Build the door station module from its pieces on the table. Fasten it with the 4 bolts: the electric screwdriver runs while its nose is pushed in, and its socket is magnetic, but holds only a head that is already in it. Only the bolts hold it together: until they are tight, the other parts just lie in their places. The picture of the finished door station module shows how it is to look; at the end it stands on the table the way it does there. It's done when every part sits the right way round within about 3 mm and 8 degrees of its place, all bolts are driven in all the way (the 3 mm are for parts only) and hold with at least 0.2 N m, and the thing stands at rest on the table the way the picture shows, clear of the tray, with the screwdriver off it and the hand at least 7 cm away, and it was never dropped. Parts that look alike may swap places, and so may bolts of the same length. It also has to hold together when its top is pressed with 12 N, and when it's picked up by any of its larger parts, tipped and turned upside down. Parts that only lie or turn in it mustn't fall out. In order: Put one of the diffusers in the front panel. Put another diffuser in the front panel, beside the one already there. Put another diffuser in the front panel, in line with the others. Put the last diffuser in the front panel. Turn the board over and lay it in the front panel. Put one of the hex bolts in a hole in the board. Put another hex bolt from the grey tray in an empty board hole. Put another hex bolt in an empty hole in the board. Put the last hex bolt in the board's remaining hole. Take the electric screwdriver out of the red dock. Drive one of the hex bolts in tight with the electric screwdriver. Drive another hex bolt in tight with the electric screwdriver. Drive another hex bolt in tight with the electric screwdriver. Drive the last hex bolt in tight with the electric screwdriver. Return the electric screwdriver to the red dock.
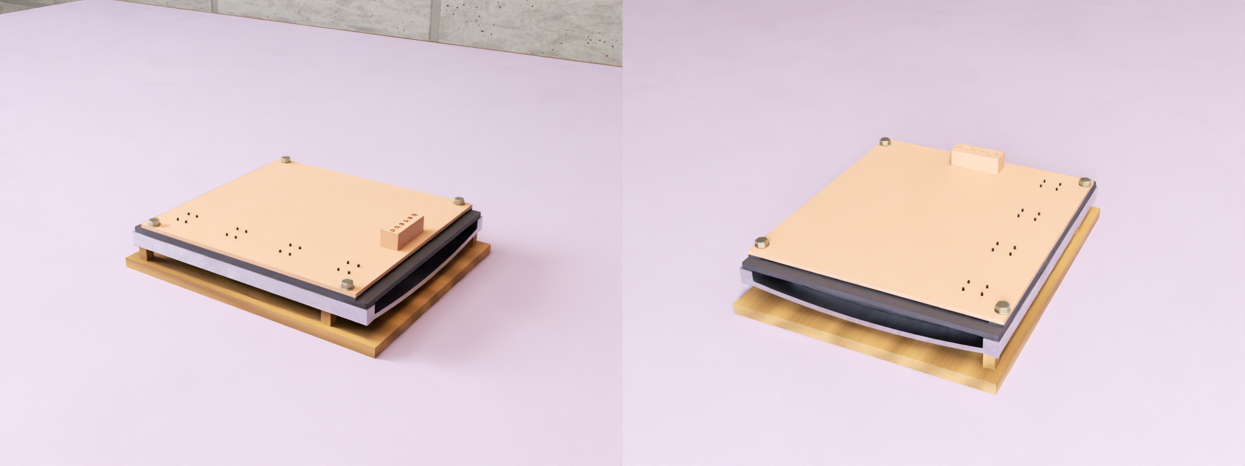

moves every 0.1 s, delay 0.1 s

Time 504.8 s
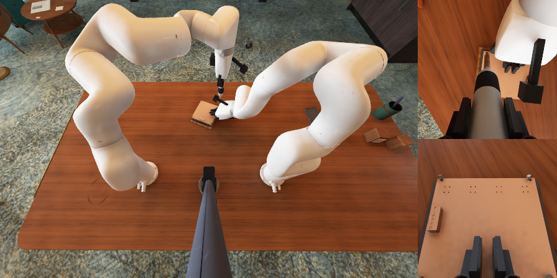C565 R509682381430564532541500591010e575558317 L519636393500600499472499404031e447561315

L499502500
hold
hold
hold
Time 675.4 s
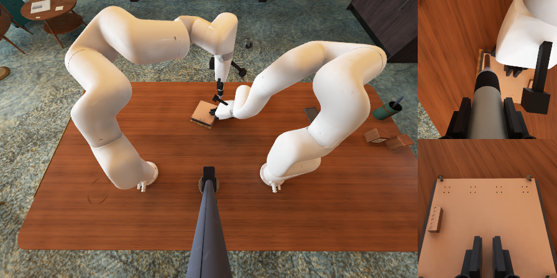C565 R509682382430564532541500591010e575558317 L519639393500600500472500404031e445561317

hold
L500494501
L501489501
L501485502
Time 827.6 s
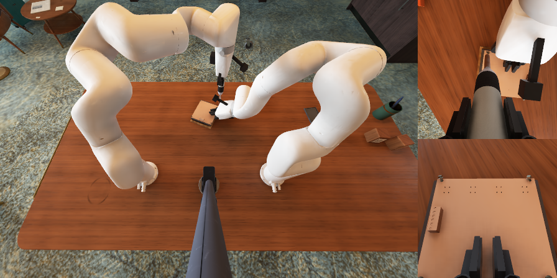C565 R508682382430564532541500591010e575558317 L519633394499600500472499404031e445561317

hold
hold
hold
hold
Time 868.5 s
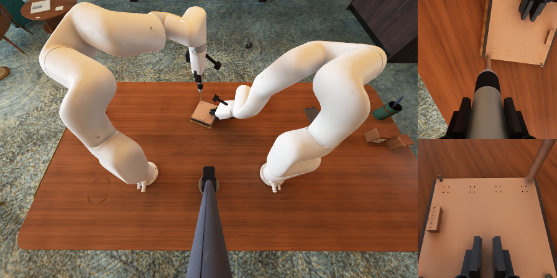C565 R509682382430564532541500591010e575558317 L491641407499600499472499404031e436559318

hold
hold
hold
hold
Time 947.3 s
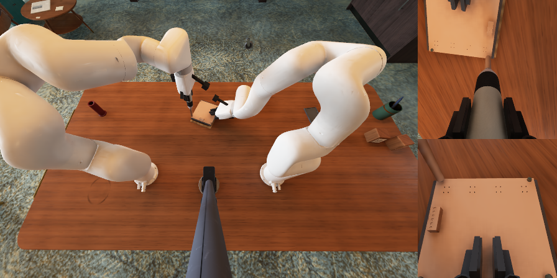C565 R509682382430563532541499591010e575558317 L478641377501600501472501404031e423553289

L499503500
L499504500
hold
hold
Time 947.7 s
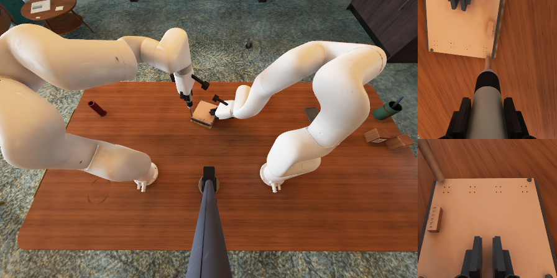C565 R509682382430563532541499591010e575558317 L478642377501600501472501404031e423553289

hold
L499504501
hold
L499504500
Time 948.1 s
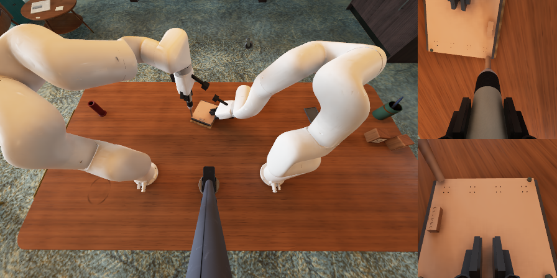C565 R509682382430563532541499591010e575558317 L478642377501600501472501404031e423553289

hold
L499504500
hold
hold
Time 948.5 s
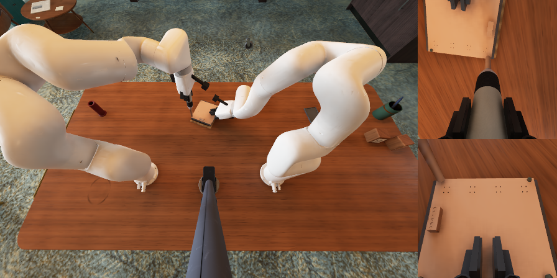C565 R509682382430563532541499591010e575558317 L478642377501600501472501404031e423553289

L499504500
hold
hold
L499505500
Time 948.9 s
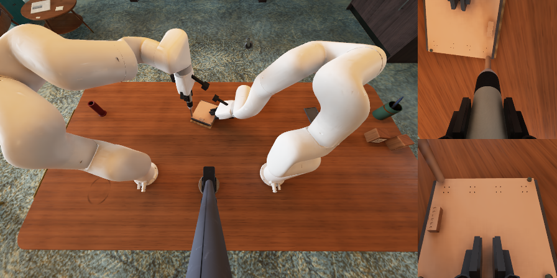C565 R509682382430563532541499591010e575558317 L478642377501600501472501404031e423553289

hold
L499504500
hold
L499504500
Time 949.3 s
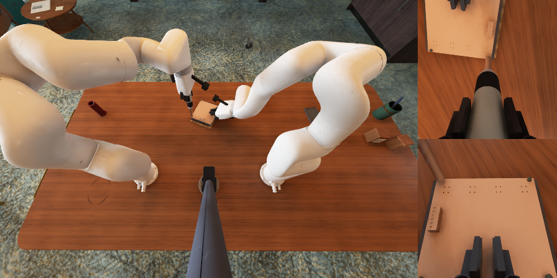C565 R509682382430563532541499591010e575558317 L478642377501600501472501404031e423553289

hold
hold
hold
L499504500
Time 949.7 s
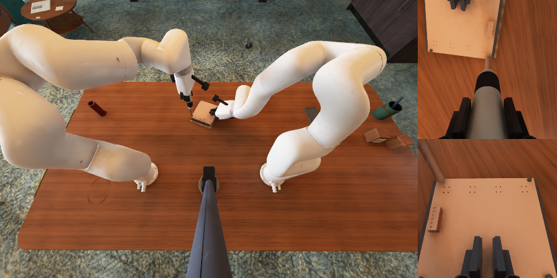C565 R509682382430563532541499591010e575558317 L478642377501600501472501404031e423553289

hold
L499505500
hold
L499504500
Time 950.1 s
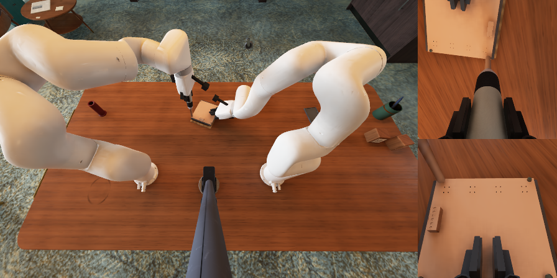C565 R509682382430563532541499591010e575558317 L478643377501600501472501404031e423553289

hold
hold
L499504500
hold
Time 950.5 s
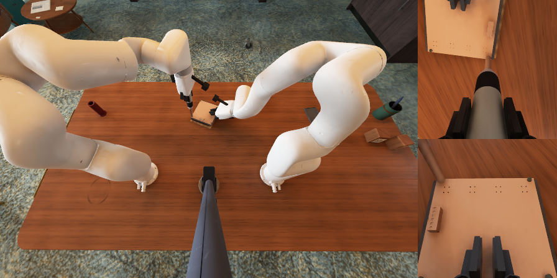C565 R509682382430563532541499591010e575558317 L478643377501600501472501404031e423553290

hold
hold
hold
hold
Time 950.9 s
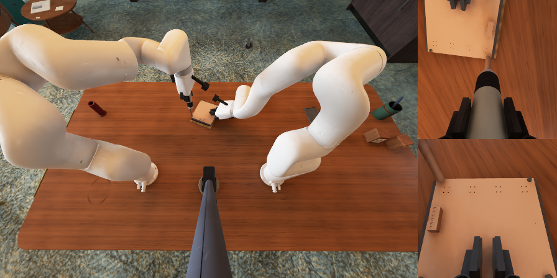C565 R509682382430563532541499591010e575558317 L478643377501600501472501404031e423553290

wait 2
Le507501496
hold
L499504500
hold
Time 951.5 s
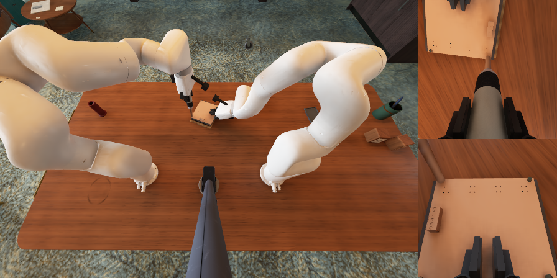C565 R508682382430563532541499591010e575558317 L478643377501600501472501404031e424553289

hold
hold
hold
hold
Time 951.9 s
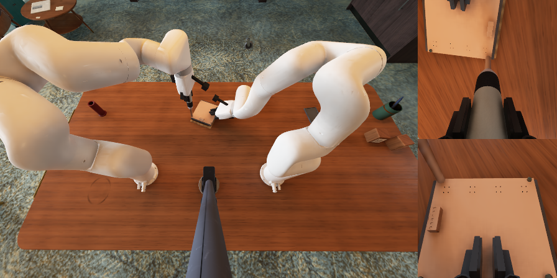C565 R509682382430563532541499591010e575558317 L478643377501600501472501404031e424553288

hold
hold
hold
hold
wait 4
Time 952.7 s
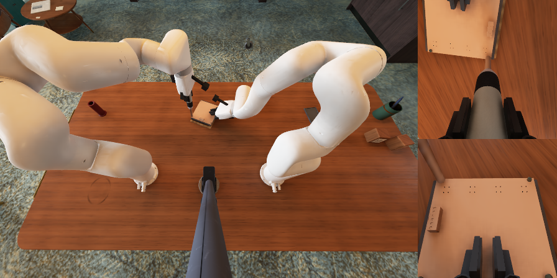C565 R509682382430563532541499591010e575558317 L478643377501600501472501404031e424553288

hold
hold
hold
hold
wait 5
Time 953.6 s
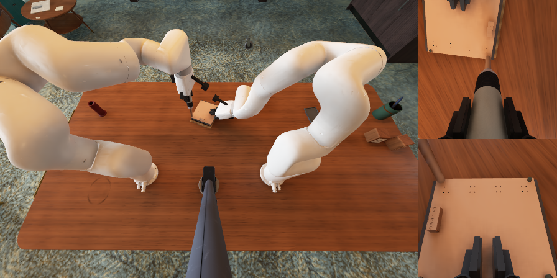C565 R509682382430563532541499591010e575558317 L478643377501600501472501404031e424553288

hold
hold
hold
hold
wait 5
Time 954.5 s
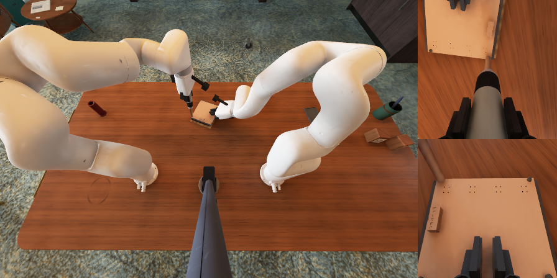C565 R509682382430563532541499591010e575558317 L478643377501600501472501404031e424553288

hold
hold
hold
hold
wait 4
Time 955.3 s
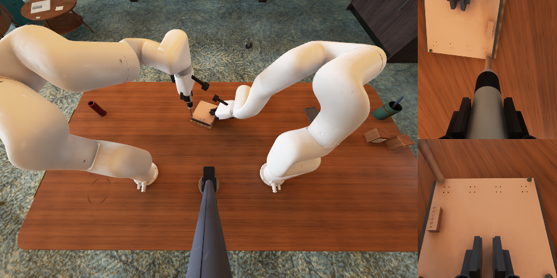C565 R509682382430563532541499591010e575558317 L478643377501600501472501404031e424553288

hold
hold
hold
hold
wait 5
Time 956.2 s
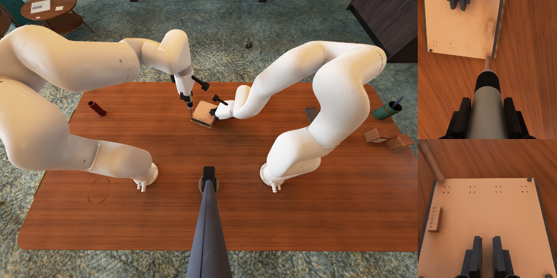C565 R509682382430563532541499591010e575558317 L478643377501600501472501404031e424553288

hold
hold
hold
hold
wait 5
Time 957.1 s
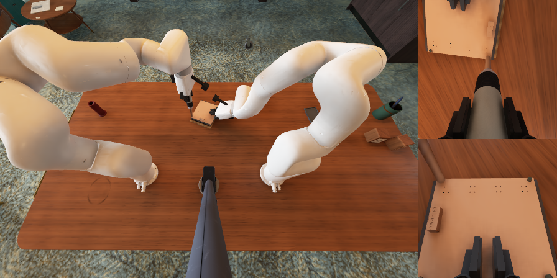C565 R509682382430563532541499591010e575558317 L478643377501600501472501404031e424553288

hold
hold
hold
hold
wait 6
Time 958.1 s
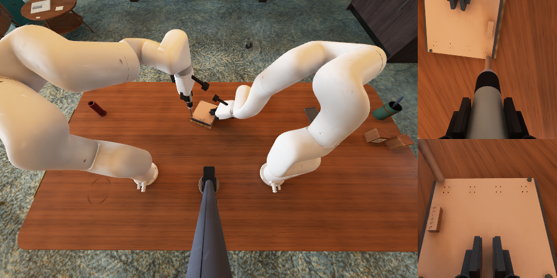C565 R509682382430563532541499591010e575558317 L478643377501600501472501404031e424553288

hold
hold
hold
hold
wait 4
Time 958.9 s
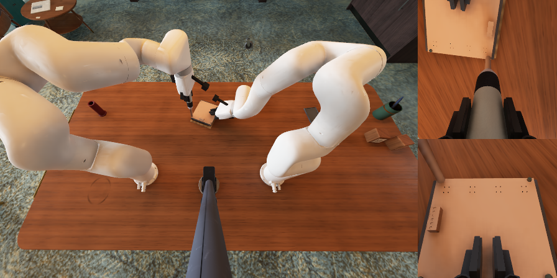C565 R509682382430563532541499591010e575558317 L478643377501600501472501404031e424553288

hold
hold
hold
hold
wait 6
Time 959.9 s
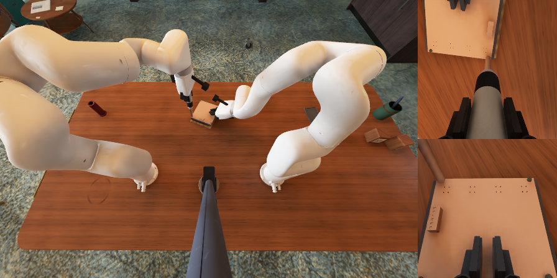C565 R509682382430563532541499591010e575558317 L478643377501600501472501404031e424553288

hold
hold
hold
hold
hold
